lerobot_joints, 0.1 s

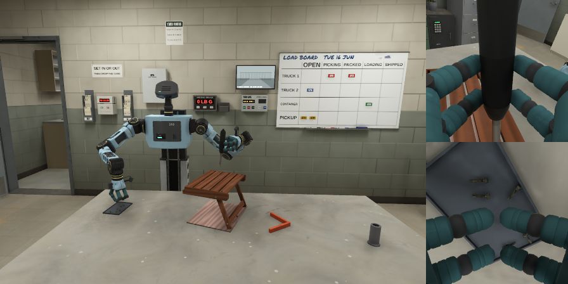R joints 56 32 -67 77 62 -87 -10, 531 -179 41, -1 0 -100, 64 77 0, 4, tips 19 -10 109, 19 10 109, -19 10 109, -19 -10 109. L joints -18 41 50 114 117 -67 49, 442 394 355, 76 -64 -9, -62 -76 17, 21, tips 19 19 130, 19 -18 130, -19 -18 130, -19 19 130. Torso joints 689. Base. Camera 1825 425 625, -98 -6 -18, -6 100 0
{"right_j1.pos": 56.4, "right_j2.pos": 31.6, "right_j3.pos": -66.8, "right_j4.pos": 77.0, "right_j5.pos": 61.9, "right_j6.pos": -87.4, "right_j7.pos": -10.3, "right_grip.pos": 3, "right_thumb_x.pos": 18.6, "right_thumb_y.pos": -9.8, "right_thumb_z.pos": 108.6, "right_index_x.pos": 18.6, "right_index_y.pos": 10.0, "right_index_z.pos": 109.2, "right_middle_x.pos": -18.6, "right_middle_y.pos": 10.4, "right_middle_z.pos": 108.9, "right_ring_x.pos": -18.6, "right_ring_y.pos": -9.7, "right_ring_z.pos": 108.9, "left_j1.pos": -18.5, "left_j2.pos": 40.6, "left_j3.pos": 49.9, "left_j4.pos": 114.3, "left_j5.pos": 116.9, "left_j6.pos": -66.8, "left_j7.pos": 48.5, "left_grip.pos": 19, "left_thumb_x.pos": 18.6, "left_thumb_y.pos": 19.4, "left_thumb_z.pos": 129.9, "left_index_x.pos": 18.6, "left_index_y.pos": -18.2, "left_index_z.pos": 129.9, "left_middle_x.pos": -18.6, "left_middle_y.pos": -18.4, "left_middle_z.pos": 130.0, "left_ring_x.pos": -18.6, "left_ring_y.pos": 19.3, "left_ring_z.pos": 130.0, "t1.pos": 688.7, "forward.pos": 0.0, "left.pos": 0.0, "turn_left.pos": 0.0}

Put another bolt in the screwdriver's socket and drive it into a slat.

{"right_j1.pos": 57.9, "right_j2.pos": 30.2, "right_j3.pos": -68.2, "right_j4.pos": 73.7, "right_j5.pos": 62.3, "right_j6.pos": -86.1, "right_j7.pos": -23.0, "right_grip.pos": 3, "right_thumb_x.pos": 18.6, "right_thumb_y.pos": -10.2, "right_thumb_z.pos": 108.6, "right_index_x.pos": 18.6, "right_index_y.pos": 10.5, "right_index_z.pos": 109.5, "right_middle_x.pos": -18.6, "right_middle_y.pos": 10.5, "right_middle_z.pos": 108.8, "right_ring_x.pos": -18.6, "right_ring_y.pos": -10.3, "right_ring_z.pos": 108.9, "left_j1.pos": -17.1, "left_j2.pos": 38.6, "left_j3.pos": 54.8, "left_j4.pos": 106.2, "left_j5.pos": 120.7, "left_j6.pos": -73.5, "left_j7.pos": 35.7, "left_grip.pos": 6, "left_thumb_x.pos": 18.3, "left_thumb_y.pos": -3.0, "left_thumb_z.pos": 120.7, "left_index_x.pos": 17.6, "left_index_y.pos": 17.2, "left_index_z.pos": 108.3, "left_middle_x.pos": -19.6, "left_middle_y.pos": 18.1, "left_middle_z.pos": 107.3, "left_ring_x.pos": -18.6, "left_ring_y.pos": -15.9, "left_ring_z.pos": 110.8, "t1.pos": 689.9, "forward.pos": 0.1, "left.pos": -0.2, "turn_left.pos": 0.0}
